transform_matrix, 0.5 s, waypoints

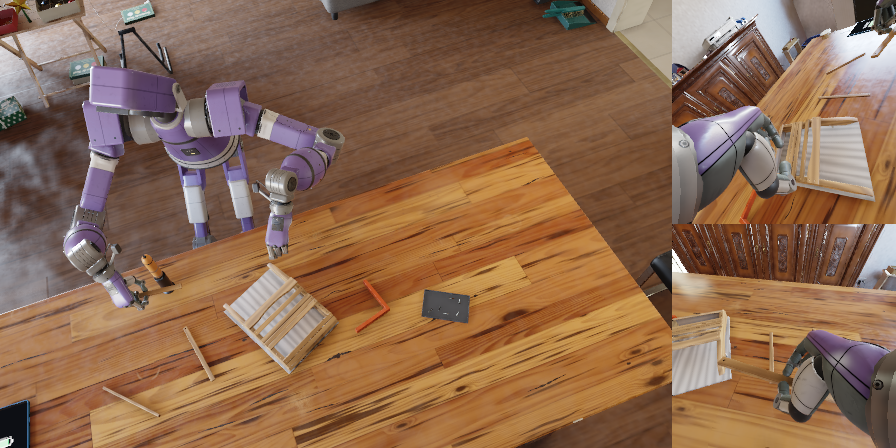R 554 -112 960, -27 43 -86, 96 12 -24, 3, tips 17 33 107, 18 58 108, 7 45 63, -11 43 56. L 482 299 1023, 0 0 -100, -97 26 0, 12, tips 17 -28 106, 18 -67 108, 6 -43 74, -10 -40 66. Base. Camera 1293 498 2397, -54 -1 -84, 9 99 -7
right matrix: -0.001 0.962 -0.274 0.554 0.892 0.125 0.434 -0.112 0.452 -0.245 -0.858 0.960; gripper: 0.003; thumb: 0.017 0.033 0.107; index: 0.018 0.058 0.108; middle: 0.007 0.045 0.063; ring: -0.011 0.043 0.056
left matrix: -0.257 -0.966 0.001 0.482 -0.966 0.257 -0.002 0.299 0.002 -0.001 -1.000 1.023; gripper: 0.012; thumb: 0.017 -0.028 0.106; index: 0.018 -0.067 0.108; middle: 0.006 -0.043 0.074; ring: -0.010 -0.040 0.066
base: 0.000 0.000 0.000

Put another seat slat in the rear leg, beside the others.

right matrix: -0.065 0.931 -0.360 0.565 0.881 0.223 0.417 -0.060 0.468 -0.290 -0.835 0.999; gripper: 0.000; thumb: 0.017 0.039 0.103; index: 0.019 0.051 0.105
left matrix: -0.257 -0.966 0.001 0.482 -0.966 0.257 -0.004 0.299 0.003 -0.002 -1.000 1.023; gripper: 0.013; index: 0.017 -0.067 0.108; middle: 0.006 -0.044 0.075
